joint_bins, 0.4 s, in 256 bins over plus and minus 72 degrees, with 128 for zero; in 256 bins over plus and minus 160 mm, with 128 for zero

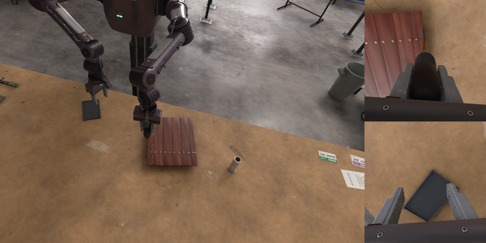R joints 102 12 -121 91 -61 11 -81, 477 -36 157, 0 0 -100, 94 -34 0, 60. L joints 99 22 -117 45 -78 24 120, 645 270 228, 0 -2 -100, 12 -99 2, 33. Torso joints 782. Base. Camera 1228 452 1038, -64 -4 -77, -21 97 12

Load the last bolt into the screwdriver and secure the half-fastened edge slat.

128 128 128 128 128 128 128 140 124 124 128 118 128 128 136 1 128 128 128 128
